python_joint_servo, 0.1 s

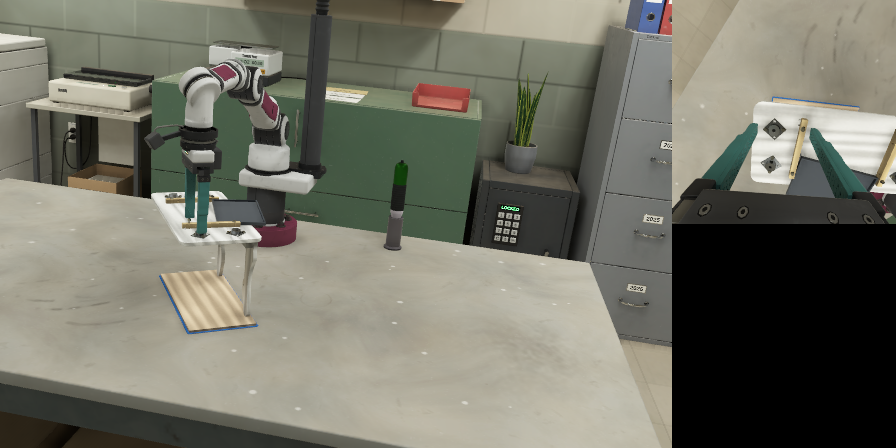R joints -1 55 36 -34 108 -159, 544 12 218, 0 0 -100, -81 -58 0, 76. Camera 1778 473 669, -94 -15 -32, -19 98 9
arm.servo_j([-0.022, 0.965, 0.625, -0.600, 1.885, -2.776])
arm.gripper.move(0.076)

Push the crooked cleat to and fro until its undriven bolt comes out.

arm.servo_j([-0.018, 0.935, 0.658, -0.598, 1.881, -2.813])
